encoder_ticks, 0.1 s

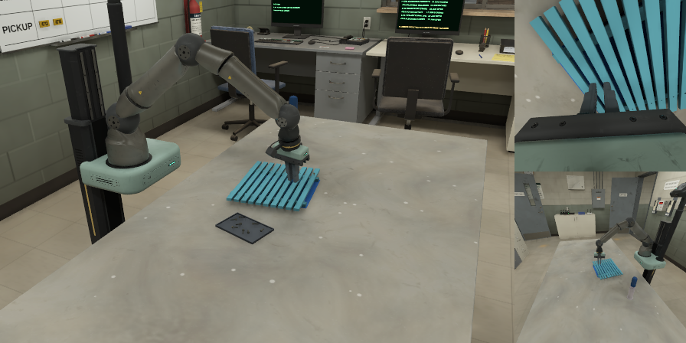R joints -6 44 -1 83 14 51 -80, 646 99 67, 3 18 -98, -98 22 1, 11. Torso joints 433. Base. Camera 1154 -1168 725, -41 81 -42, 90 44 -2
1979,2547,2040,2990,2202,2634,1139,11,433,0,0,2048

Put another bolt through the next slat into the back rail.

1937,2540,1972,2998,2146,2654,1230,11,432,0,0,2048
